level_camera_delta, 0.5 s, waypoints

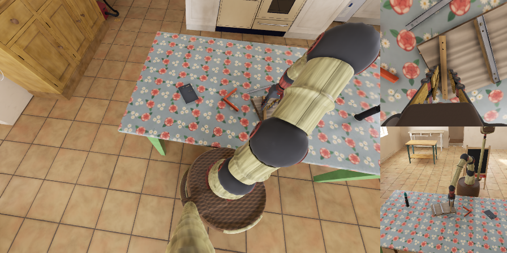R 484 808 498, 1 100 0, 99 -1 -16, 28. Base. Camera 1623, 0 91 40, 100 0 0

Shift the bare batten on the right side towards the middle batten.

R498516500500500500501 B500500500
